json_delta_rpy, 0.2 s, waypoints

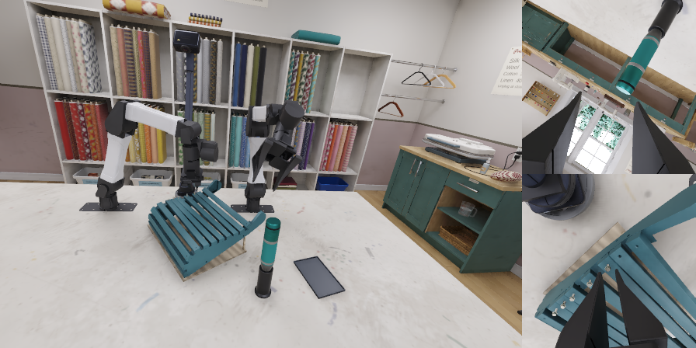R 112 47 125, -4 5 -100, -1 100 5, 16. L 400 267 287, 77 -31 -56, 10 92 -37, 62. Camera 990 135 556, -91 18 -37, 15 98 11

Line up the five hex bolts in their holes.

{"right": {"position": {"x": 0.2, "y": -0.4, "z": 0.3}, "rotation": {"roll": 0.4, "pitch": -0.2, "yaw": 0.2}}, "left": {"position": {"x": 21.3, "y": 6.8, "z": -10.0}, "rotation": {"roll": 3.5, "pitch": -5.8, "yaw": -2.6}}}
